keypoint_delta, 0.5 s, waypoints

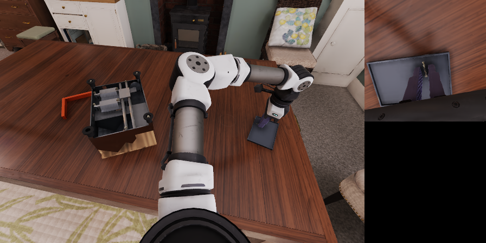R 329 523 463, -13 99 6, 41 0 91, 13. Base. Head 11 48. Camera 542, 0 74 67, 100 0 0

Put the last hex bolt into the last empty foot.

R500502500505500512495500488 B500500500 E496500
